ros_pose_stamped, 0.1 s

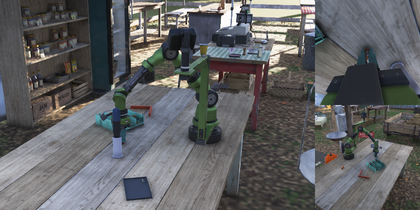R 364 219 24, 0 0 -100, -86 50 0, 12. Camera -346 1702 771, 32 -89 -33, -94 -34 1
pose: {position: {x: 0.3643, y: 0.2186, z: 0.0244}, orientation: {x: 0.499, y: -0.867, z: 0.000, w: 0.001}}
gripper: {position: 0.0118}

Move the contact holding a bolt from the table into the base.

pose: {position: {x: 0.3643, y: 0.2186, z: 0.0330}, orientation: {x: 0.499, y: -0.867, z: 0.001, w: 0.002}}
gripper: {position: 0.0002}
